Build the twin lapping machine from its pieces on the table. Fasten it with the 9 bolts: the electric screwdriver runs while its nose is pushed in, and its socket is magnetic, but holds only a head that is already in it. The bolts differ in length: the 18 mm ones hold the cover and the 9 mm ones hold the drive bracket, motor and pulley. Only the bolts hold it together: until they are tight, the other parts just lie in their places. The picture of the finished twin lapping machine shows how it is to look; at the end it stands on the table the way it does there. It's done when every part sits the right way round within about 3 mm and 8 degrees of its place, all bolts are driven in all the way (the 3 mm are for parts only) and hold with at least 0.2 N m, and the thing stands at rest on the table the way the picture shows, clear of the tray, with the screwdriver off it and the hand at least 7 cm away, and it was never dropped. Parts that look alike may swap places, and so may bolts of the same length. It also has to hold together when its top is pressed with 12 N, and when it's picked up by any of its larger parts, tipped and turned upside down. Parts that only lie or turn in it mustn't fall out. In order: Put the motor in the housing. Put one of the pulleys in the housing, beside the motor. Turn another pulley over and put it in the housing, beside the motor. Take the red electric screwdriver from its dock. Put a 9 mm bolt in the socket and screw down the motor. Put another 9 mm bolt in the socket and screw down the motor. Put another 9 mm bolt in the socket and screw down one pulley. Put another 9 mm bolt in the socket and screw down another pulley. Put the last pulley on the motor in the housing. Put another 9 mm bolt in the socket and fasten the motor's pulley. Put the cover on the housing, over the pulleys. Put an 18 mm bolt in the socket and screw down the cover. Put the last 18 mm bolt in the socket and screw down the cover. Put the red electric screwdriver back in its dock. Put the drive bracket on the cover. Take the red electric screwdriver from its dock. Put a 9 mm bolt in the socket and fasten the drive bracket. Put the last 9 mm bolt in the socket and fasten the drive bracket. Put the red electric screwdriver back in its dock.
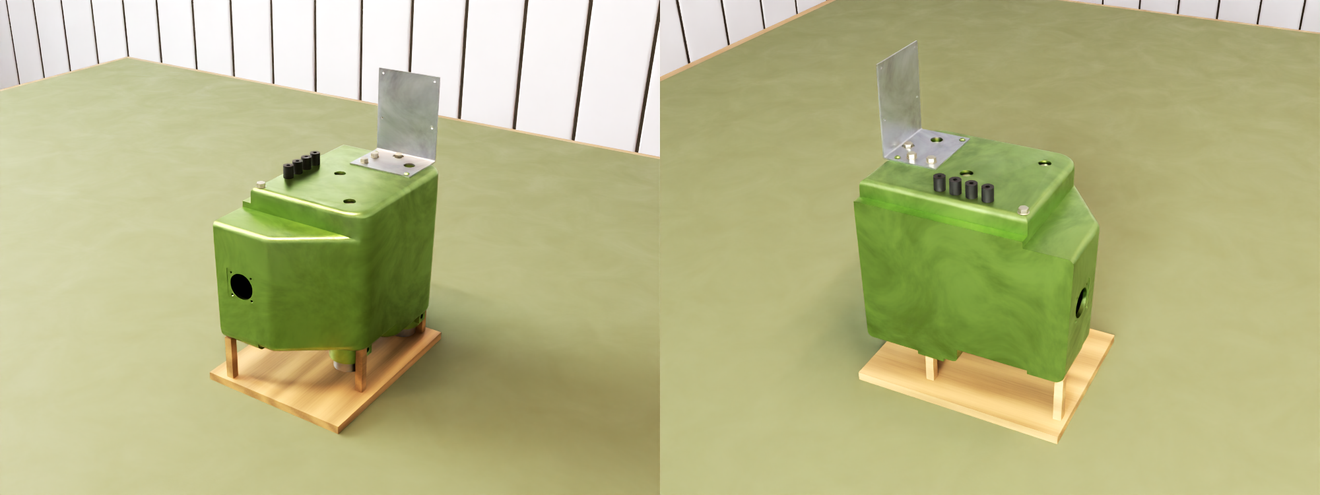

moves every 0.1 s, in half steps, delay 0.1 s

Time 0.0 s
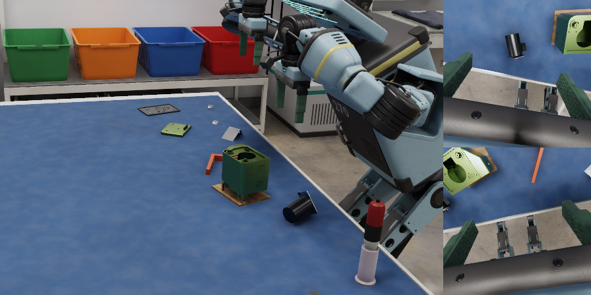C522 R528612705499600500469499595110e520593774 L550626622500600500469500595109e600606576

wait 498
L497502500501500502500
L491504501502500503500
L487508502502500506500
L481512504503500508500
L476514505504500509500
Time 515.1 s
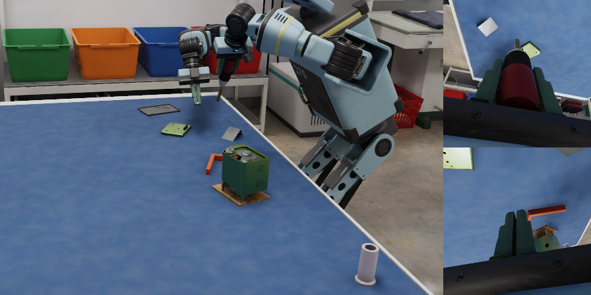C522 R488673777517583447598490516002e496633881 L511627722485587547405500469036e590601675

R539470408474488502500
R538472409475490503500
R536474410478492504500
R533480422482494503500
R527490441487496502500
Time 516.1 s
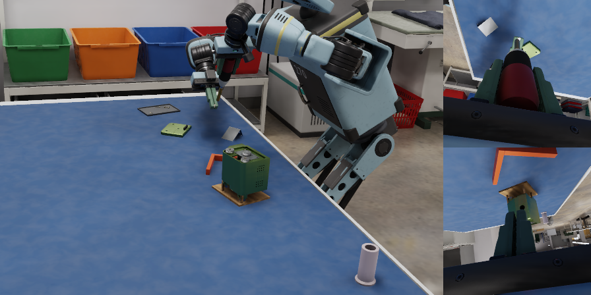C522 R503663741523564427595500530002e498639857 L511627722485587547405500469036e590601675

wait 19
R502496499
R505492496
R506488495
R506486495
R506488495
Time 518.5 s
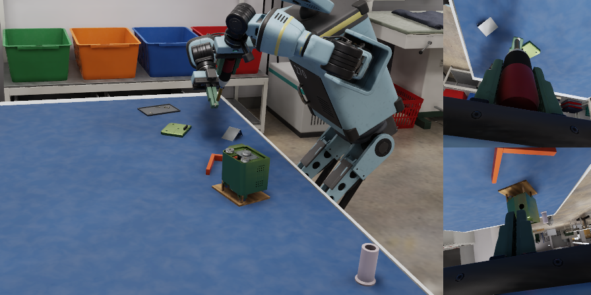C522 R503661740523564427595500530002e498638856 L511627722485587547405500469036e590601675

R504490495
R502490496
R500490497
R500492497
R502494499
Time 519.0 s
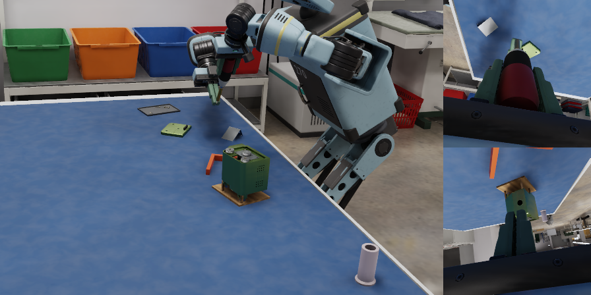C522 R504659739523564427595500530002e498636855 L511627722485587547405500469036e590601675

R503494498
R502492496
R504490495
R503488493
R504486492
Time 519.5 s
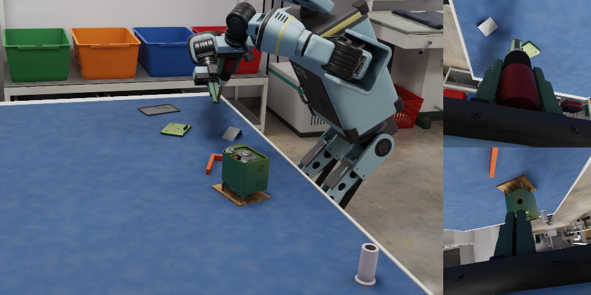C522 R505658738522565427595500530002e498635854 L511627721484587547405500469036e590601675

R504486492
R505486494
R504488495e499492498
R502492496
R500500500
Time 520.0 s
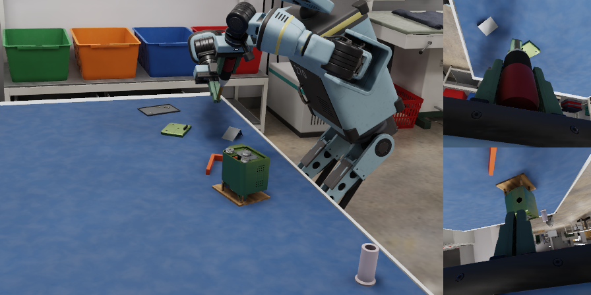C522 R505656737522565428596500530001e498634853 L511626721484587547405500469036e590601675

R500504503497498500500
R501500502
hold
hold
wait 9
R502498499499500498514
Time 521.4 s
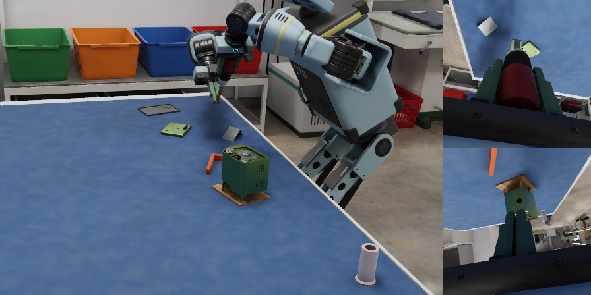C522 R505657738523565427595500530002e498634854 L511627721484587547405499469036e590601675

R502498499499500498512
hold
hold
L500498500
R499498506 L501492494
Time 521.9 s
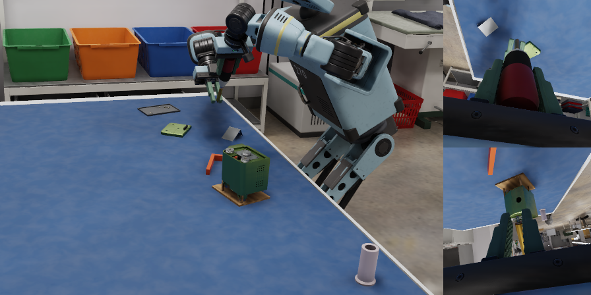C522 R505657738523564427595500530014e498634854 L511627722485587547405500470036e590601675

R495492514501500502500 L502486489
R490486527504500502500 L507484475497500500500
R485482541504500502500 L512484459492500499500
R480482558510500503500 L518486440485500496500
R477484578515500504500 L525490422481500494500
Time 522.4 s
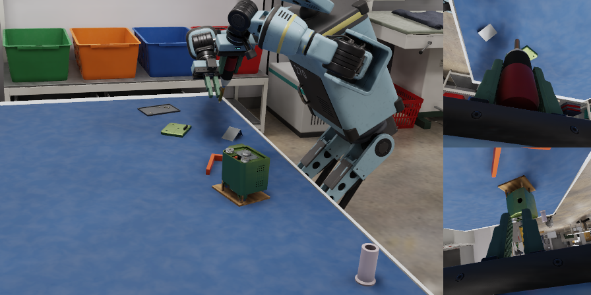C522 R503654743522566428595501530014e497633858 L512625716485588545405499469036e592600675

R475488592519500506500 L529494410480500492500
R472494601523498508500 L530496402477500492500e518490497
R471496607525498507500 L532498401474500492500
R470498608525500507500 L531500403474502492500
R471498610526500508500 L531502403474500492500
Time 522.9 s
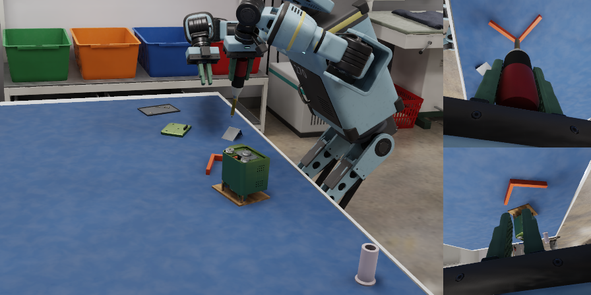C522 R495651772518581443595501530014e495625875 L520623689492597523405499470036e596598674

R469494611526500508500 L533502402475500493500e516494498
R468494609527500507500e510468559 L529506410478500494500
R466498611527500507500 L524510424481500494500
R466496611526500508500 L517516446486500495500
R470498613525498507500 L511522465491500494500
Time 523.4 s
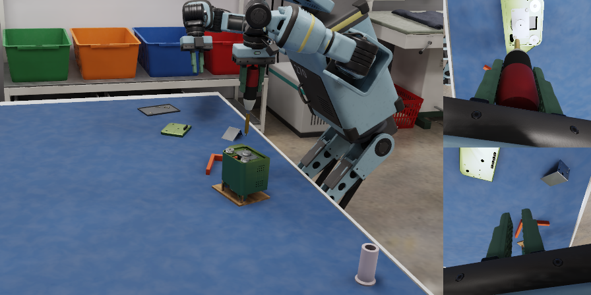C522 R487649799511592462595501530014e498618893 L527625666498600504405499470036e600597673

R471494610525498507500 L506516484493500497500
R470494608527500507500e520478548 L502512496
R470492608527500507500 L502506499
R471492607525500507500
R471492597523500508500
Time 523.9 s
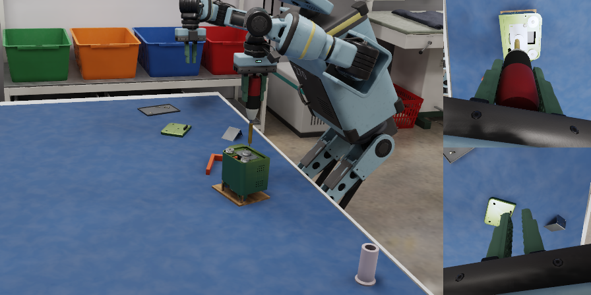C522 R478648832504599487595500530014e503613907 L529630661500600500405500470036e601600672

R474496583519500506500
R480496558514500505500
R489498535510500503500e508490511
R496498515
hold
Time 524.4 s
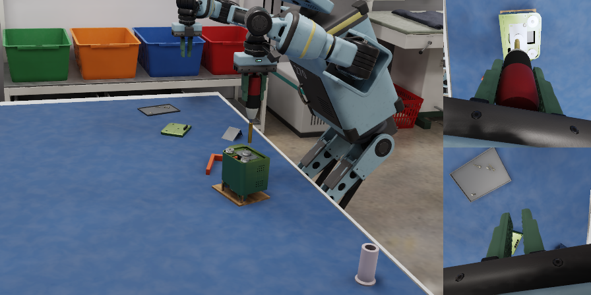C522 R473646849500600501595500530014e508612915 L529629661500600500405500470036e601600672

hold
R500500500
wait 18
L500500500
L498504501
L497508502
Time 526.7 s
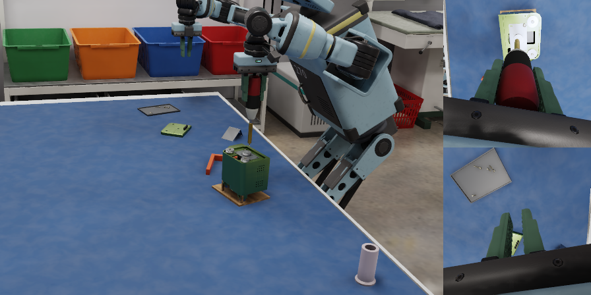C522 R473646849500600501595500530014e508611915 L529630661500600500405500470036e601599672

L497510502
L497508502
L497506502
L497504502
L498502501
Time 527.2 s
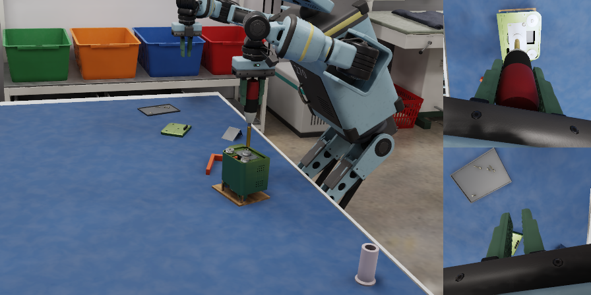C522 R473646849500600501595500530014e508611915 L528633662500600500405500470036e601600672

L498502501
hold
hold
L500498500
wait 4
L501498502
L501504502
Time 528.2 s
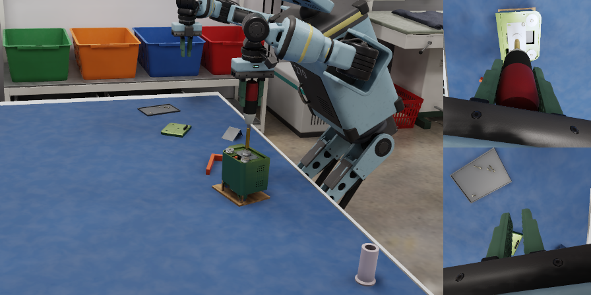C522 R473646849500600501595500530014e508611915 L528634662500600500405500470036e601601672

L501510502
L500512500
L500510500
L500510500
L500512500
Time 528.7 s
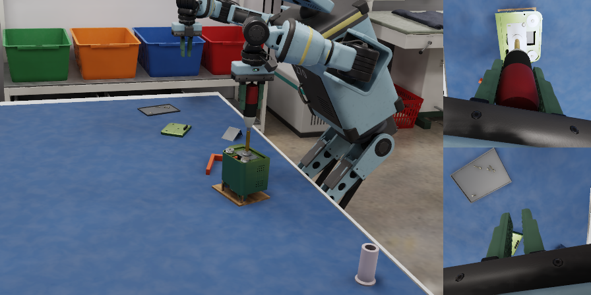C522 R473646849500600501595500530014e508611915 L528636662500600499405500470036e601602672

L500510500
hold
L500508500
L500510500
hold
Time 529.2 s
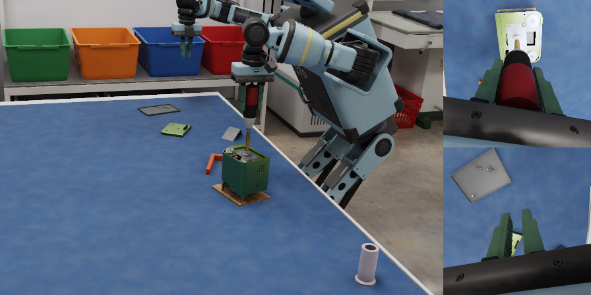C522 R473646850500600501595500530014e508611915 L528637662500600499405499470036e601602671

hold
hold
hold
hold
L500510500
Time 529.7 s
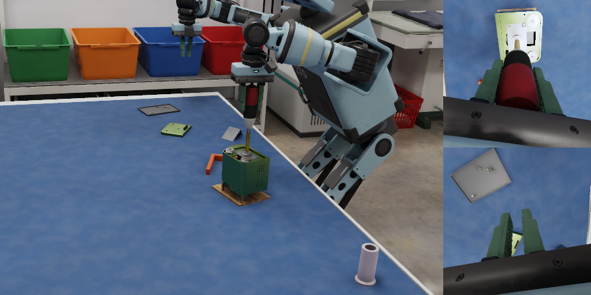C522 R473646850500600501595500530014e508611915 L528637662500600499405499470036e602602671

hold
hold
L500510500
hold
L500510500
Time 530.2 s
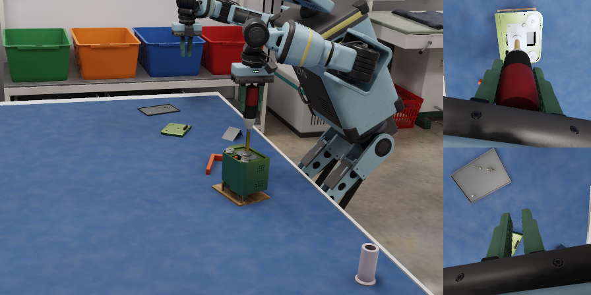C522 R473646850500600501595500530014e508611915 L528638662500600499405499470036e602602671

hold
L499512498
hold
hold
L500510500
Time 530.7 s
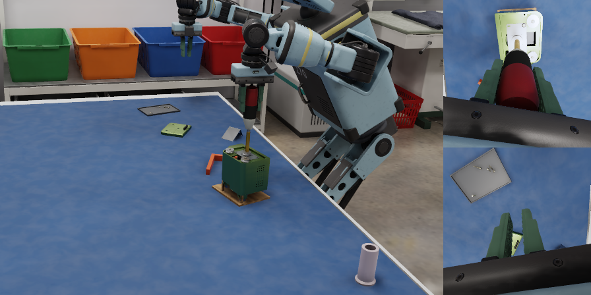C522 R473646850500600501595500530014e508611915 L528638662500600499405500470036e601603671

hold
L500510500
L500512500
hold
hold
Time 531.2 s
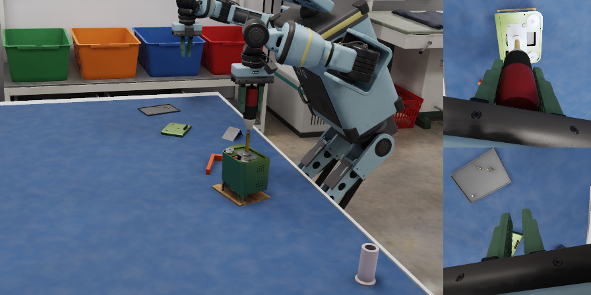C522 R473646850500600501595500530014e508611915 L528638662500600499405499470036e602603671

hold
hold
hold
hold
L500512500
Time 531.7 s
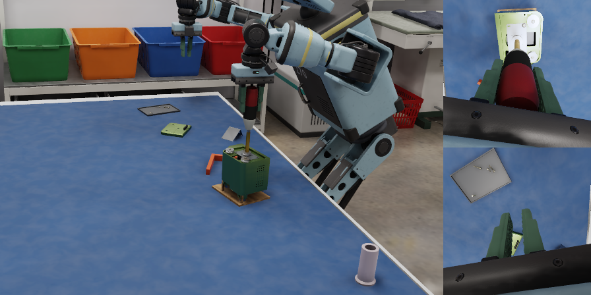C522 R473646850500600501595500530014e508611915 L528638662500600499405499470036e602603671

hold
hold
hold
hold
hold
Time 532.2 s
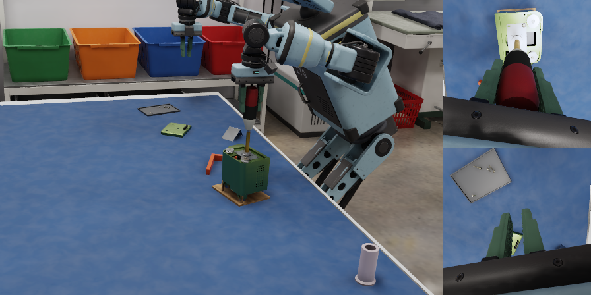C522 R473646850500600501595500530014e508611915 L528638662500600499405499470036e602603671

hold
hold
hold
hold
hold
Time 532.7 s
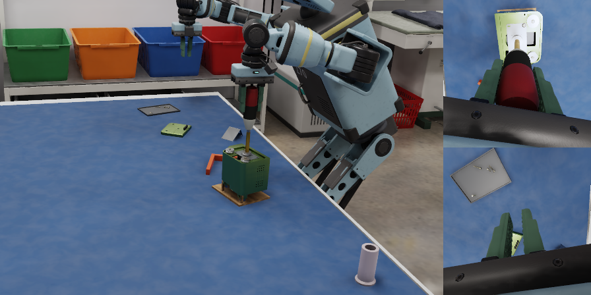C522 R473646850500600501595500530014e508611915 L528638662499600499405499470036e602603671

hold
hold
hold
hold
hold
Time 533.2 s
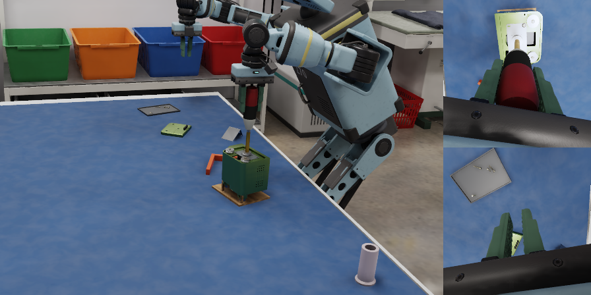C522 R473646850500600501595500530014e508611915 L528638662499600499405499470036e602603671

hold
hold
hold
hold
hold
